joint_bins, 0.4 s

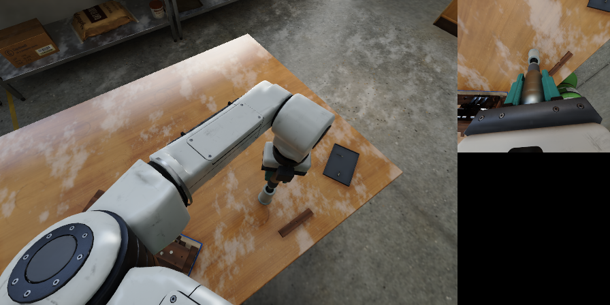R joints -65 74 108 112 -68 -80 146, 690 36 209, 0 -1 -100, -29 -96 0, 34. Torso joints 575. Base. Head -8 62. Camera 506 186 717, 47 -7 -88, -14 -99 0

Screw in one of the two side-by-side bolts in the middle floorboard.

115 145 105 147 105 111 109 1 128 128 128 128 128 128
